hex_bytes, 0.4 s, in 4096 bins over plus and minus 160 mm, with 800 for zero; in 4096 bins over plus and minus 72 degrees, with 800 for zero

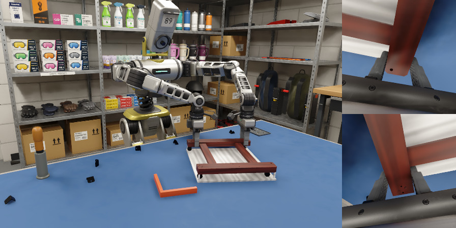R 126 457 1163, 1 100 0, 8 0 -100, 43. L 364 455 1182, 0 100 0, -8 0 100, 43. Base. Camera 507, 0 26 96, 100 -1 0

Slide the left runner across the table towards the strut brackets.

84262780C8027FF876B2C7C29038007FB801874B2E800800800
